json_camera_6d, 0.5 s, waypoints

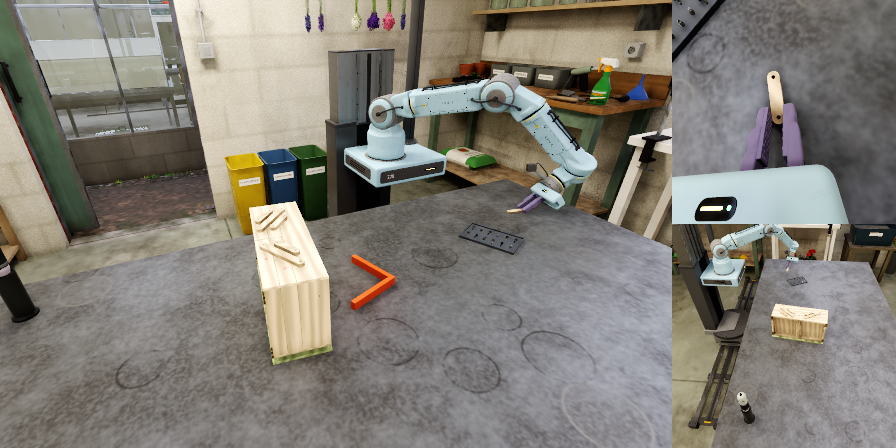R 593 -56 1135, -76 62 19, -16 -47 87, 14. Base. Camera 521, -2 -88 -48
{"arm": {"position": [0.593, -0.056, 1.135], "rotation": [-0.628, -0.631, -0.456, -0.161, -0.468, 0.869], "gripper": 0.014}, "base": [0.000, 0.000, 0.000]}

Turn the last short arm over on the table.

{"arm": {"position": [0.580, -0.083, 1.116], "rotation": [-0.858, -0.186, -0.478, -0.363, -0.440, 0.822], "gripper": 0.012}, "base": [0.000, 0.000, 0.000]}
